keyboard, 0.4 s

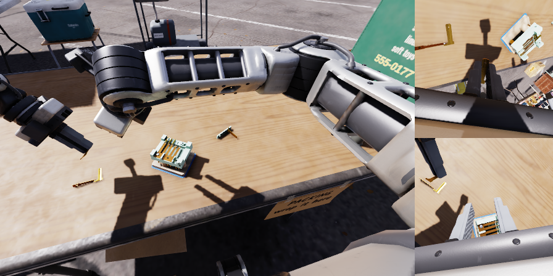R -191 277 306, -41 76 50, 37 -36 86, 34. L -324 367 290, 59 80 -10, 79 -55 26, 10. Base. Head -15 49. Camera 492, 0 75 66, 100 0 0

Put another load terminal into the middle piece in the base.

L> d56 r29 w32 k19 q18 l9 x2
